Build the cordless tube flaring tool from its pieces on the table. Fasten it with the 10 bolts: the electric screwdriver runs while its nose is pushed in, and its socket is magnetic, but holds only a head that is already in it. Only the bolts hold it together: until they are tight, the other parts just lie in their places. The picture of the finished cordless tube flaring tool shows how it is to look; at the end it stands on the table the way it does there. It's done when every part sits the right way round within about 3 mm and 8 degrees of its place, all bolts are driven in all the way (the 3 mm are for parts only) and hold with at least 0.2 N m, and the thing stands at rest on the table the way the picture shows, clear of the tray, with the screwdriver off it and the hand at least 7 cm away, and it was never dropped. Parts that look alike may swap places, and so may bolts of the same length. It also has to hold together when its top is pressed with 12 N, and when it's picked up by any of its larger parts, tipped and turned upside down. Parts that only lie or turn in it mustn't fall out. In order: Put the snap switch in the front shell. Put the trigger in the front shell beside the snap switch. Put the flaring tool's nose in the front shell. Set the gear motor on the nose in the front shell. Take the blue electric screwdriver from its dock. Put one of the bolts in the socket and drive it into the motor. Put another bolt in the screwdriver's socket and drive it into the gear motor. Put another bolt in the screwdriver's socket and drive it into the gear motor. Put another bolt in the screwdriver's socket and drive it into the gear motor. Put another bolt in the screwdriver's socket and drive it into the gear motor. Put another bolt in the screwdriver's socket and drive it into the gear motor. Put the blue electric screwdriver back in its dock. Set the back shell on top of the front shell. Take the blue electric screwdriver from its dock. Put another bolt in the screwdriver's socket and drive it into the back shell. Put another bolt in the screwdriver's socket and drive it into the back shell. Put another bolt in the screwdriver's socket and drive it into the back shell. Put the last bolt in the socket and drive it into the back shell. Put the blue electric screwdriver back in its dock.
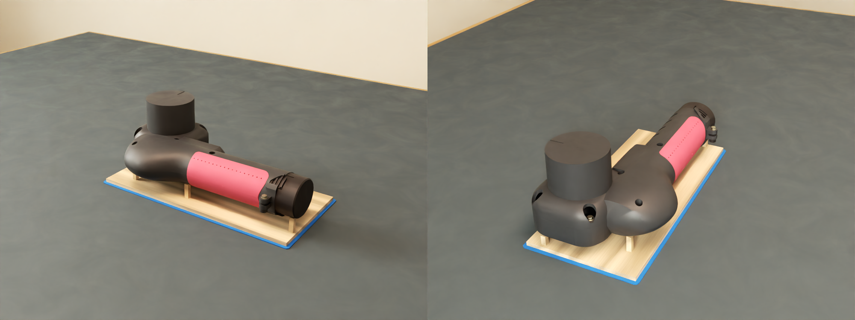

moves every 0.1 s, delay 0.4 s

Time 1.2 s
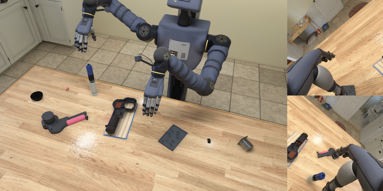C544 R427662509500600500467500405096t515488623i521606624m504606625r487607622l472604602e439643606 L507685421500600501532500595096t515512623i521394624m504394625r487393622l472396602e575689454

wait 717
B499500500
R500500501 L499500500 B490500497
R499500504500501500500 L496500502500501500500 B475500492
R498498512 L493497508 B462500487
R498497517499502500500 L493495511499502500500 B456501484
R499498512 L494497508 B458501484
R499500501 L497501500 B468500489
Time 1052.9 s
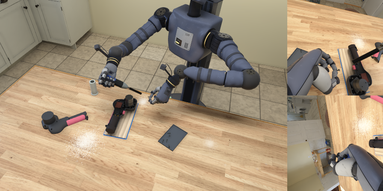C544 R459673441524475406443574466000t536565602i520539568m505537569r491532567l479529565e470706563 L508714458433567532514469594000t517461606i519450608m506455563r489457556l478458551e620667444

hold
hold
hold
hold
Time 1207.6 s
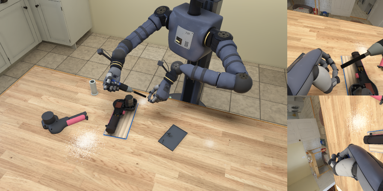C544 R462677438525480405447579469000t535565602i520540567m506537569r491531565l479529564e469701563 L506713457431572513503485599000t518460607i519449608m507455562r490457556l478458551e613672443

hold
hold
hold
Rr498512490l500511485
hold
L500499500
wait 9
Rr499512490
hold
hold
hold
hold
L499498499
L497496498
L497496499
L497497500
L497498500
L497498500500499500500
Ri499506487
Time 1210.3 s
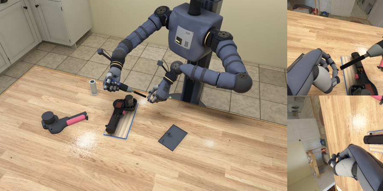C544 R462677438525480405447579469000t535565602i520540567m506537569r491531565l479529564e469701563 L505712456431572513503485599000t518460607i519449608m507455562r490457556l478458551e612672443

Rm499507484 L499498500499499500500
L500498501497498500500
hold
L500499501503503500500
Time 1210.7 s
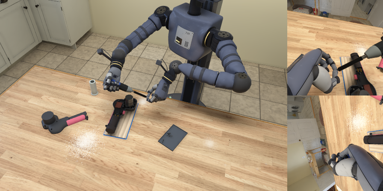C544 R462677438525480405447579469000t535565602i520540567m506537569r491531565l479529564e469701563 L504712456431572513502485599000t518460607i519449608m507455562r490457556l478458551e611672443

Rl499510486 L499500501507505501500
L500500501501501501500
L500499501495497500500
L498499501495497499500
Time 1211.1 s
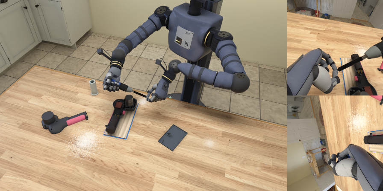C544 R462677438525480405447579469000t535565602i520540567m505537569r491531565l479529564e469700563 L504712456431572511501486599000t518460607i519449608m507455562r490457556l478458551e611672443

L498499500498499500500
Rm500507483 L499499498504503500500
L500499498507505500500e510495500
Ri500506486l500510485 L500498499502501500500
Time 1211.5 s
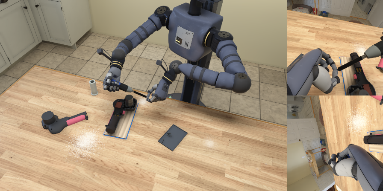C544 R462677438526480405447579469000t535565602i520540567m505537569r491531565l478529564e469700563 L504712456431571512502485599000t518460607i519449608m507455562r490457556l478458551e611672443

L499497501497497500500
L498497502497498500500
hold
L500498500499500501500
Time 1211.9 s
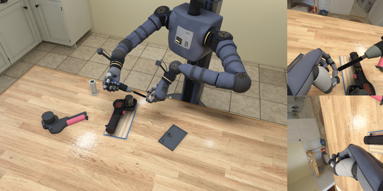C544 R462677438525480405447579469000t535565602i520540567m505537569r491531565l478529564e469700563 L504712456432571517505481598000t518460607i519449608m507455562r490457556l478458551e612671443

L500498500
hold
hold
hold
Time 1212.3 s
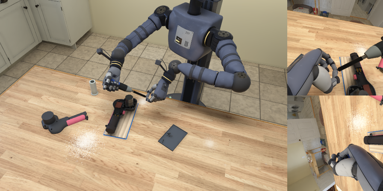C544 R462677438525480405447579469000t535565602i520540567m505537569r491531565l478529564e469700563 L504712456432572513502484599000t518460607i519449608m507455562r490457556l478458551e611671443

hold
hold
hold
hold
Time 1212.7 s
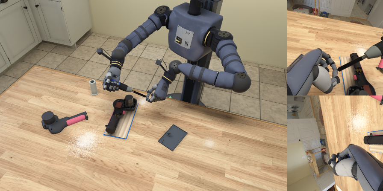C544 R462677438525480405447579469000t535565602i520540567m505537569r491531565l478529564e469700563 L504712456431571513502485599000t518460607i519449608m507455562r490457556l478458551e611671443

Rt499503499
Ri500506487
hold
hold
Rl501511485
L501500501
L503501501
Rt498504497l500510485 L505503500
L505503499
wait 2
Rt499503498
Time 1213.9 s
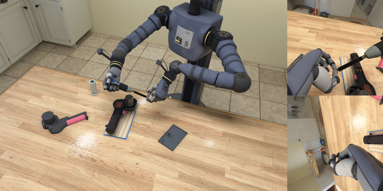C544 R462678438525480405447579469000t535565603i520540567m505537569r491531565l479529564e469700563 L505712456431571513503485599000t518460607i519449608m507455562r490457556l478458551e612672443

Rl499510485
Rm500507484
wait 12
Rl500510485
hold
hold
hold
hold
hold
Rr499512490
hold
hold
hold
hold
hold
hold
Rm500507483l501511485
hold
hold
hold
Rl500510485
hold
hold
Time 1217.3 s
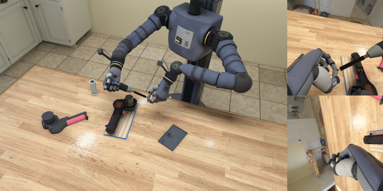C544 R462677438525480405447579469000t535565602i520540567m506537569r491531565l478529564e469701563 L505713456431571513503485599000t518460607i519449608m507455562r490457556l478458551e613672443

Rl499510485
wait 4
L500500500501500499500
L499500500508504497500
L498500501514507497500
L498498500510505498500
L499497500
L499497500
L499498500
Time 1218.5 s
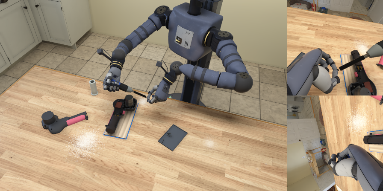C544 R462677438525480405447579469000t535565602i520540567m506537569r491531565l478529564e469701563 L505713456434572521506477597000t518460607i519449608m507455562r490457556l478458551e613671443

L499499501497499500500
L500499501496498500500
L500499501502501500500
L500500501508505500500
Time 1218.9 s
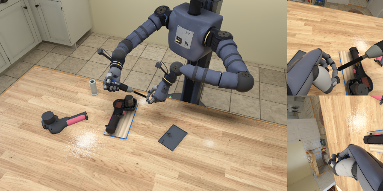C544 R462677438525480405447579469000t535565602i520540567m506537569r491531565l478529564e469701563 L504712456435571527508471595000t518460607i519449608m507455562r490457556l478458551e614670444

L501500501503502500500
L501500501496497500500
L499500502494496500500
L499500501e496497500
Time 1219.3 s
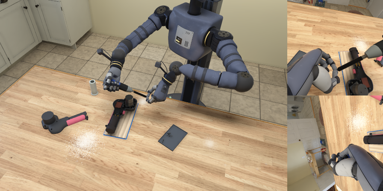C544 R462677438525480405447579469000t535565602i520540567m506537569r491531565l478529564e469700563 L504712457436570530510469594000t518460607i519449608m507455562r490457556l478458551e615670444

Re498497500 L500500499504503500500
L501499498508505501500e509498500
Rl500511485 L501499499503502500500
L499496501497498500500
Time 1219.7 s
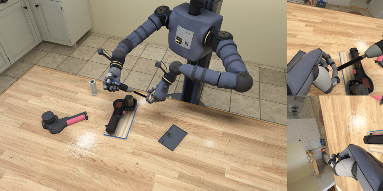C544 R462677438525480405447579469000t535565602i520540567m506537569r491531565l478529564e469700563 L504712457435572524507474596000t518460607i519449608m507455562r490457556l478458551e613671443

L499498503496498500500
Rm499507484
hold
hold
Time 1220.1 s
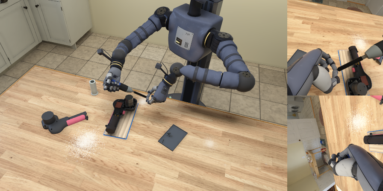C544 R462677438525480405447579469000t535565602i520540567m506537569r491531565l479529564e468701563 L504712456436571529509470595000t518460607i519449608m507455562r490457556l478458551e614670443

Rr498511490
hold
hold
hold
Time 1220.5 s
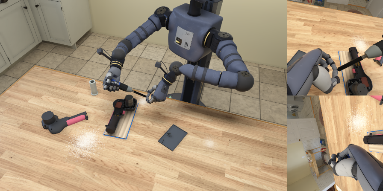C544 R462677438526480405447579469000t535565602i520540567m505537569r491531565l479529564e468700563 L504712457435571528509471595000t518460607i519449608m507455562r490457556l478458551e614670443

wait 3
Ri500506486m500507483
Lt503488494
hold
Rr499512490
L501500500
L503501500
L505502500
L506502500
Rl500510486 L504502500
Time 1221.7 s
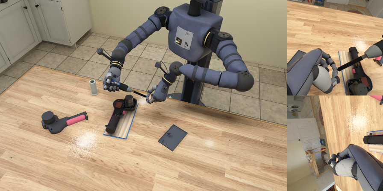C544 R462677438526480405447579469000t535565602i520540567m505537569r491531565l479529564e468700563 L504712457435571528509471595000t518460607i519449608m507455562r490457556l478458551e614670443

L502501501
Rt499502499
hold
hold
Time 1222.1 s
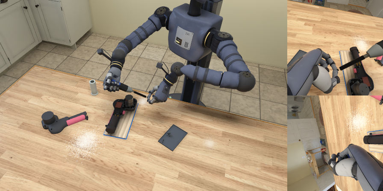C544 R462677438525480405447579469000t535565602i520540567m505537569r491531565l479529564e468701563 L506713456435571527509471595000t518460607i519449608m507455562r490457556l478458551e616670444

hold
hold
hold
hold
Rt499503498
hold
Rl499510485
hold
hold
hold
Ri500506487m500507484
hold
hold
hold
Rl500511485
hold
Rr499512491
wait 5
Rr499511490
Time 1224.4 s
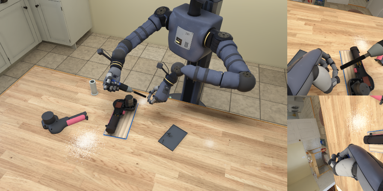C544 R462677438525480405447579469000t535565602i520540567m505537569r491531565l478529564e468701563 L506713456435571528509471595000t518460607i519449608m507455562r490457556l478458551e616670444

hold
Rt499504498
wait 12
R501498501499499499500
R501497502496497499500
R501496504492494499500m500507483
R502496505488491498500
R502495505485490497500
R502494505484490497500
R503493505485491498500
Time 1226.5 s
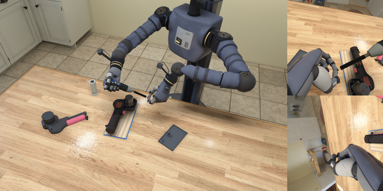C544 R462677438527477407448578466000t535565602i520540567m505537569r491531565l478529564e468702564 L506713456435571528509471595000t518460607i519449608m507455562r490457556l478458551e616670444

R502495504486492498500
R501495504489493498500e508510497
R501496503492495499500e511511494
R501497502495497499500
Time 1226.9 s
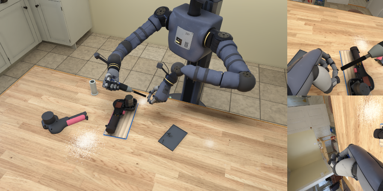C544 R464674440538456419457569442000t535565602i520540567m506537569r491531565l478529564e468706568 L506713456435571528509471595000t518460607i519449608m507455562r490457556l478458551e616670444

R501498501t499503497
R501498500500499500500
hold
hold
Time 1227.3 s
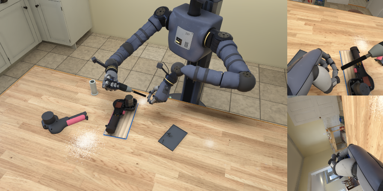C544 R464672442545442432465559427000t535565602i520540567m506537569r491531565l478529564e471710567 L506713456435571528509471595000t518460607i519449608m507455562r490457556l478458551e616670444

Rt499503499
hold
hold
hold
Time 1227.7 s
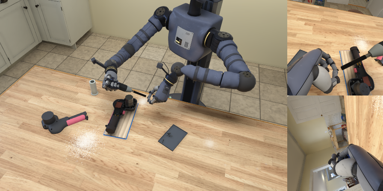C544 R464672443545441434466557425000t535566601i520540567m506537569r491531565l478529564e472711566 L506713456435571528509471595000t518460607i519449608m507455562r490457556l478458551e616670444

Rl500511485
Rt499503498
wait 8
Rl500510485
hold
hold
hold
hold
hold
hold
Rm499507484
hold
hold
Rr498511490
hold
hold
Rt498503499
hold
Rm500507484l499510486 L499498501
L498497502501500500500
L498497502
Rr499512490 L498498501
L497498500
L497498500
Rt499503497l500511486 L497498500
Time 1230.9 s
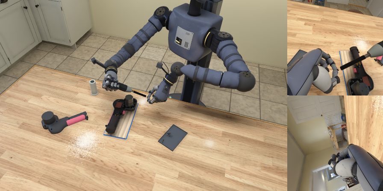C544 R464672443545441434466557425000t535565602i520540567m505537569r491530565l478529564e472711566 L505712457435571528509470595000t518460607i519449608m507455562r490457556l478458551e615670444

L498498499499500500500
L500498500497498500500
Rt499503498 L501498501496498500500
L500500502502502500500
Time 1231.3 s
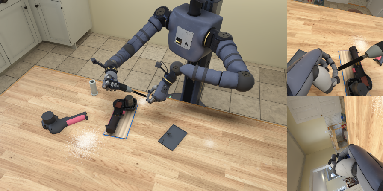C544 R464672443545441434466557425000t535565602i520540567m505537569r491531565l478529564e472711566 L504712457435571528509470595000t518460607i519449608m507455562r490457556l478458551e614670443

L499501502508505501500
Rt499503499 L500501501503501500500
L501501500496497499500t502488493
Rl500510485 L500500500494497500500
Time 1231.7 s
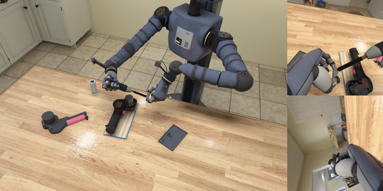C544 R464672443546441434466557425000t535565601i520540567m505537569r491531565l478529564e472711566 L504711457435572525508473596000t518460607i519449608m507455562r490457556l478458551e613670443

L501500500
L502500499504502500500
L502500499509504500500
L501500500504502500500
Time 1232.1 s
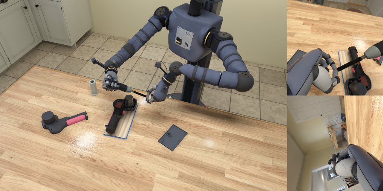C544 R465672443546441434466558426000t535565602i520540567m505537569r491531565l478529564e472711566 L504712457435571528509471595000t518460607i519449608m507455562r490457556l478458551e613670443

L500499501496498500500
L499499502
hold
Rm500507483r499512491
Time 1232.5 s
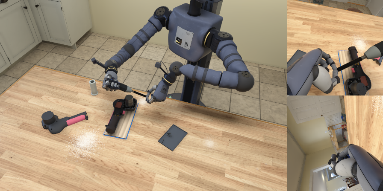C544 R465672443545440434466557425000t535565602i520540567m505537569r491531565l478529564e473711566 L504711456436570532511467594000t518460607i519449608m507455562r490457556l478458551e615670444

hold
hold
hold
hold
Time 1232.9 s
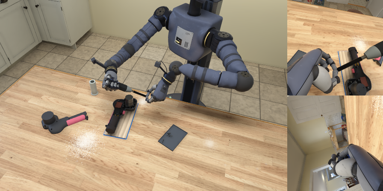C544 R464672443545441434466557425000t535565602i520540567m505537569r491531565l478529564e472711566 L503711457435571528509470595000t518460607i519449608m507455562r490457556l478458551e614670443

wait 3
Rr499511490
hold
Rt499504497
hold
L500501500t502490494i503512490
Lt501496498i501506496
L500500501t500501500i500499500
Lt500502500i500498500
Lt500503500i500496500
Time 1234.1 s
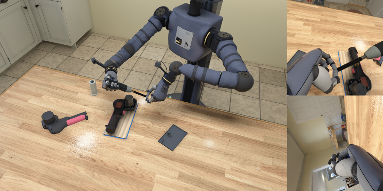C544 R464672443546441434466557425000t535565601i520540567m505537569r491531565l478529564e472711566 L504711457435571528509470595000t518460607i519449608m507455562r490457556l478458551e614670443

Rt499503498 Lt500505500i500495500
Lt500506501i499492500m500501504r500501502l501502502
Lt500503500i499494500m500501506r500503504l500501503
Rm500507484 Lr500502506l501502505
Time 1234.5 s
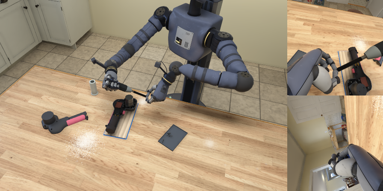C544 R464672443546441434466557425000t535566601i520540567m505537569r491531565l478529564e473711566 L503712457435571528509470595000t518462606i519447608m507455562r490457556l478458551e613670443

Ri499506487 Lm499500506r500501503l500501503
Rt499503499 Lm499500506r500500502l500500502
Lr500500502l500500502
hold
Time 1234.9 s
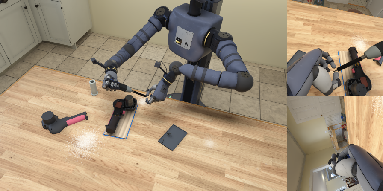C544 R464672443545441434466557425000t535566601i520540567m505537569r491531565l478529564e472711566 L503712457435571528509470595004t518467607i518439608m507456568r490460560l478459554e613670443

Lm500500501r500500502
Lm500500501r500500502l500500502
Lr500500502
Rl501511486 Lr500500502
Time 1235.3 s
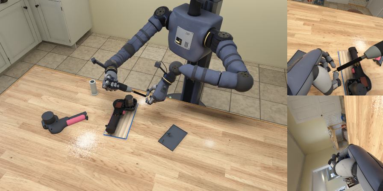C544 R464672443545441434466557425000t535565602i520540567m506537569r491531565l478529564e472711566 L503712457435571528509470595004t518467606i518439608m506457573r490460563l478460557e613670443

Ll501501501
hold
Ri500506487
Rl500510485
hold
Rl499510485
Rt499504497
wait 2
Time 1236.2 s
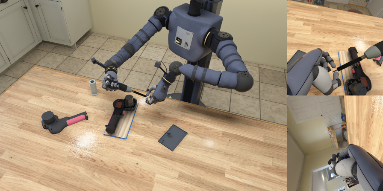C544 R464672443545441434466557425000t535565602i520540567m506537569r491531565l479529564e472711566 L503711457435571528509470595004t518467606i518439608m506457574r490460566l479461560e613670443

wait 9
Rt498503498
hold
hold
Rt499503499
hold
hold
hold
hold
Rr498512491
hold
hold
hold
Rt499504497
hold
hold
Rr499511490
Rm499507483
hold
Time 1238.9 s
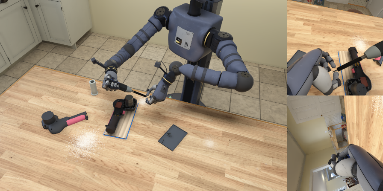C544 R464672443545441434466557425000t535565602i520540567m506537569r491531565l478529564e472711566 L503711457435571528509470595004t518467606i518439608m506457574r490460566l479461560e613670443

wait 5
Rm500507483
hold
R499498501500500500500 L503499500
R494494502500499502500 L507498499
R496493507499498506500 L510496499
R509496517497496512500 L510496498
R521501526495493518500e498513517 L508497499e508495501
R527503532494491523500t499503498
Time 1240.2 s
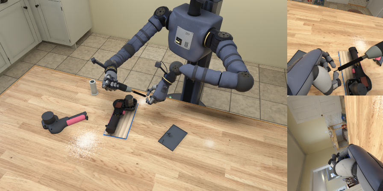C544 R463671443547441434466557425000t535565602i520540567m505537569r491531565l478529564e472711566 L505711456435571528509470595004t518467606i518439608m506457574r490460566l479461560e615670444

R531503536493491525500
R532502536492491526500
R533501535492490526500
R533501534493489526500e494503519
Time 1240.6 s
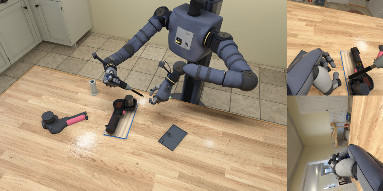C544 R471672453566451443460541418000t535565602i520540567m505537569r491531565l478529564e472715572 L508710456435571528509470595004t518467606i518439608m506457574r490460566l479461560e618669444

R534502534493490526500
R534502533493490526500r499512490
R531504528494491523500
R524511520495493516500
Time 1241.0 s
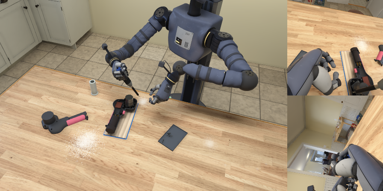C544 R486674469588476458461516409000t535565602i520540567m505537569r491531565l478529564e470719581 L508710456435571528509470595004t518467606i518439608m506457574r490460566l479461560e618669444

R515517511497496510500
R506520505499498505500
R501520502
R500516500
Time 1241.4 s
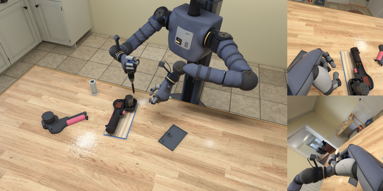C544 R499678482596502471471495404000t535565602i520540567m505537569r491531565l478529564e469721587 L508710456435571528509470595004t518467606i518439608m506457574r490460566l479461560e618669444

R500511500500500501500
R501505500500500502500l500511485
Rt499503499m500507484
hold
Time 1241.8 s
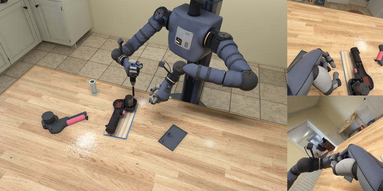C544 R500685483596505472472493404000t535565602i520540567m505537569r491531565l478529564e471724589 L508710456435571528509470595004t518467606i518439608m506457574r490460566l479461560e618669444

hold
hold
hold
hold
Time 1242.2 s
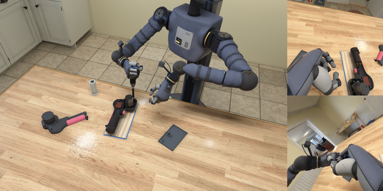C544 R500688483596506472473493404000t535565602i520540567m505537569r491531565l479529564e472725590 L508710456435571528509470595004t518467606i518439608m506457574r490460566l479461560e618669444

hold
hold
hold
Rt498504497
hold
hold
hold
Rt499503498
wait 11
